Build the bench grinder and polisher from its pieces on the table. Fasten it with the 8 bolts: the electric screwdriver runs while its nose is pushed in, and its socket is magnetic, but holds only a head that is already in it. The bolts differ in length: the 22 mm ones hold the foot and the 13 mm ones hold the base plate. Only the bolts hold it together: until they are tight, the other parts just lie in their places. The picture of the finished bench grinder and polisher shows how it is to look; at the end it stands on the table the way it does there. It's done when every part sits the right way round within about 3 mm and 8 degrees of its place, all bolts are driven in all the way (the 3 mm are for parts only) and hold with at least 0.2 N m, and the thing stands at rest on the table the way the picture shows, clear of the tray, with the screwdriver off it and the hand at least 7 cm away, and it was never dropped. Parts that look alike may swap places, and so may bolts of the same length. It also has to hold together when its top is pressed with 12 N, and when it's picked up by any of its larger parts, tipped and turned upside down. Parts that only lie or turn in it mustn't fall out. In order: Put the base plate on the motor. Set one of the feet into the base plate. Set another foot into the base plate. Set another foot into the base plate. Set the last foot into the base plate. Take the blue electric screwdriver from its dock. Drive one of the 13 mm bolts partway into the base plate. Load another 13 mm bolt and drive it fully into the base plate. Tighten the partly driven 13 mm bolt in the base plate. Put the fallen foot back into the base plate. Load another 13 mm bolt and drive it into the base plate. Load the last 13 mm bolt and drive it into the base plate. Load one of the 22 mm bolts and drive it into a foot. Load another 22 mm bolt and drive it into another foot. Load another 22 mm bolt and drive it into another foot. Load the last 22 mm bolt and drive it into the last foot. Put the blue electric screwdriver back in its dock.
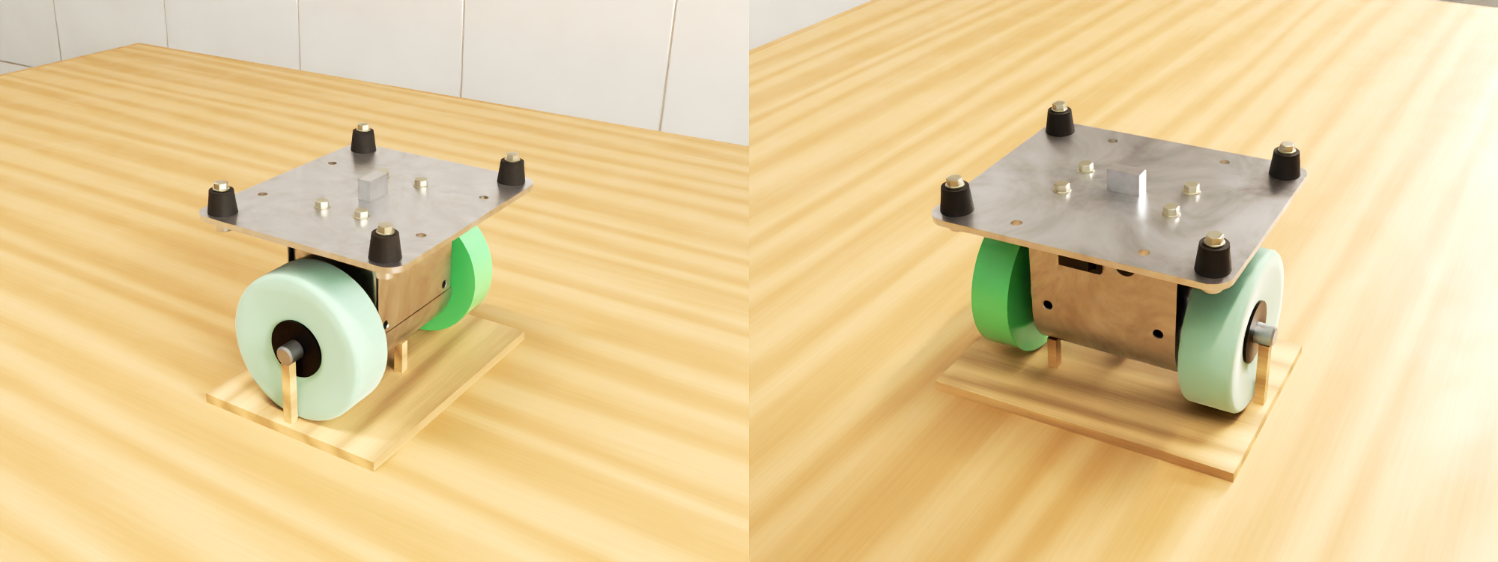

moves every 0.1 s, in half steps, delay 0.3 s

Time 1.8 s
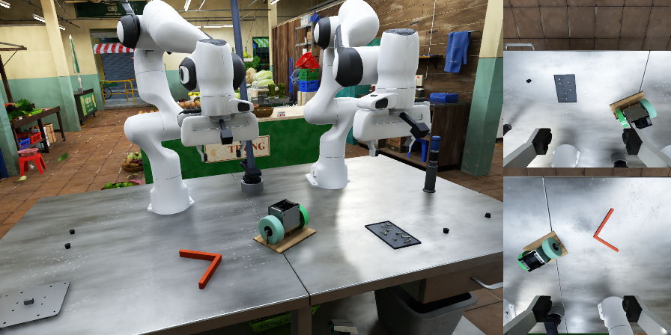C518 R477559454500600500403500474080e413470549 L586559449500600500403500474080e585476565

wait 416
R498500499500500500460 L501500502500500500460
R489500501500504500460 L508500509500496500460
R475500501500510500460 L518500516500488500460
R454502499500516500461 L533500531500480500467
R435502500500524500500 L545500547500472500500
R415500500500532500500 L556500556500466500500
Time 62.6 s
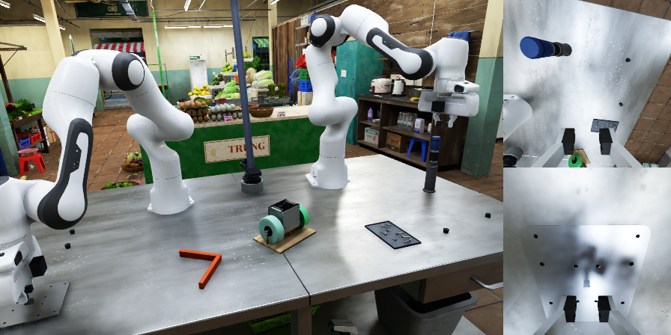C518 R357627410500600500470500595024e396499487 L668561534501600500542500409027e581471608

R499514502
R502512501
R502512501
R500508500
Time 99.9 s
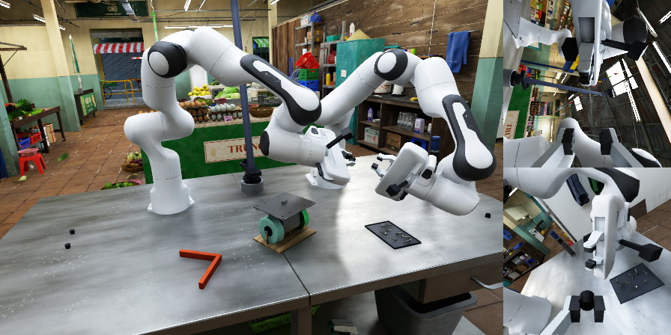C518 R573574486592531524504552415014e444488509 L594577489416461537521413456027e632511542

R472518496500508535500 L562526508490502462500
R471518498500508535500 L562526508490502464500
R471518498499508537500 L560526507492502464500
R472518496498508535500 L560526509492500462500
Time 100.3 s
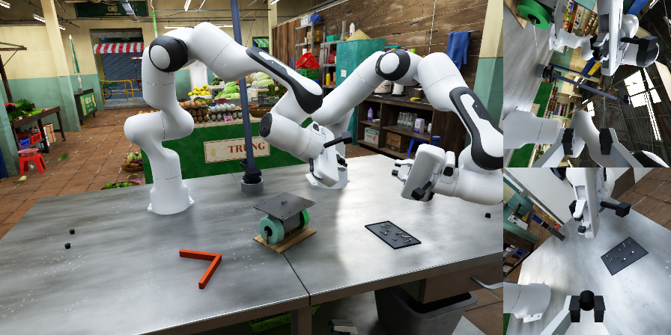C518 R566578485581554522487553416014e444486514 L609584490409484539499408461027e633509545

R471518498498508535500 L562526508490500462500
R471518498498510535500 L562526508490500464500
R470516497498510535500 L563526506490498464500
R470516497496510534500 L563526506490498464500
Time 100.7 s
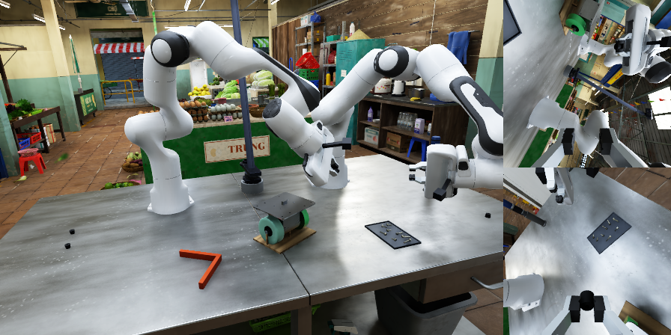C518 R560582485565574518469547418014e444483520 L623589492409512540474409467027e632505547

R470518497496512534500 L562526508490498464500
R469518499496512534500 L562526508490498464500
R470516497496512534500 L564526509490496462500
R470514495496510534500 L564526509490496462500
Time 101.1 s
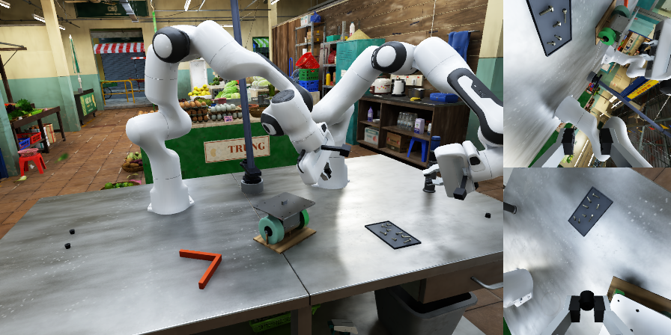C518 R554586484545588512452536420014e445482525 L637595494415538537451417473027e630501550

R470518495494510534500 L562526508490496464500
R471528498492512533500 L563526506490496464500
R475540499493512529500 L565526507490494464500
R482552499496508522500 L565526507488494463500
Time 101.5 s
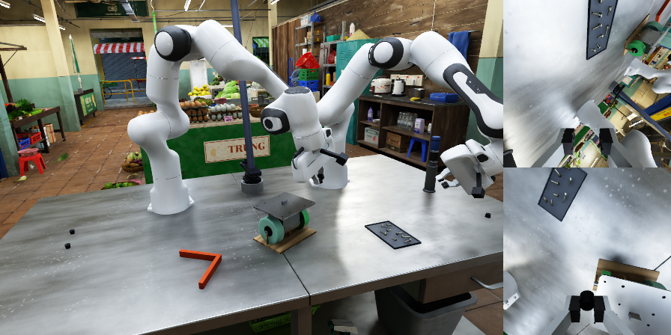C518 R547589483522597506438519424014e446482527 L651600496428561532431431477027e628497553

R488554497499504512500 L565526507488494463500
R496542501 L563524506488496463500
R498524499 L565526507487494465500
R498510499498500499500 L565526507487494465500
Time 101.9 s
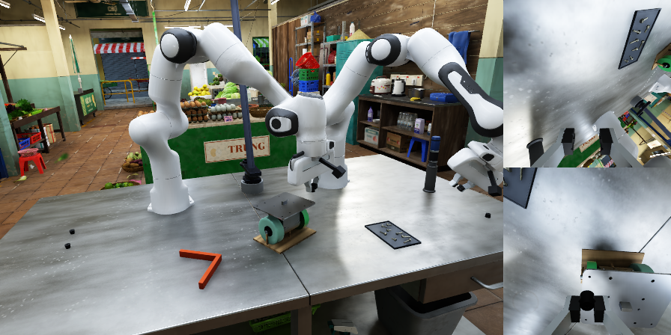C518 R542597483502600501430502429014e451484527 L665606497445580524417449478027e626494555

L565526507487494465500
L563526506486494464500
L562530508486492464500
R502500501 L560542507487492467500
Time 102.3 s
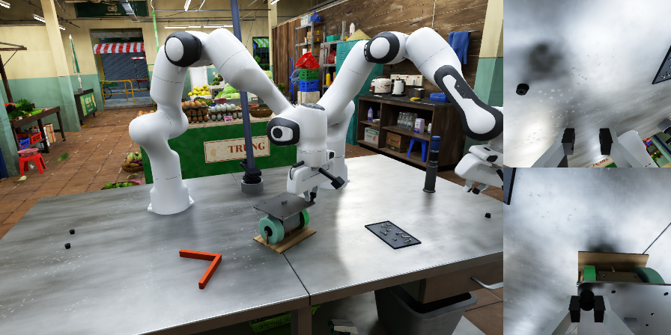C518 R541604483500600500429500429014e454486525 L679611498467593515407470478027e625492557

L552556507488494471500
L534564506491496481500
L516560503495498488500
L504546499
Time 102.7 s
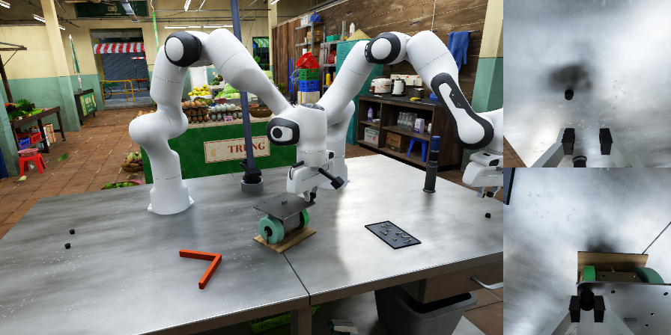C518 R541604483500600500429500429014e454486525 L692617500490599504403492476027e626493556

L500528500
L500512500
hold
hold
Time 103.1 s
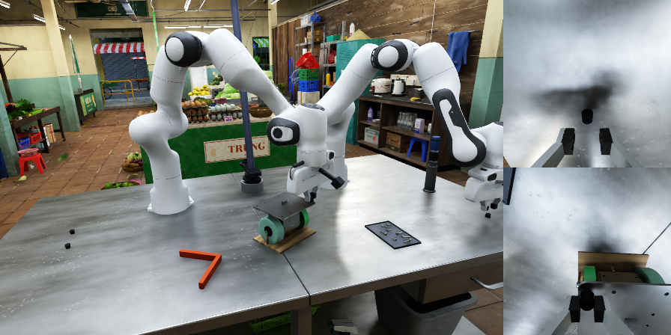C518 R541604483500600500429500429014e454486525 L697629500500600500403500474027e630499553

hold
hold
hold
hold
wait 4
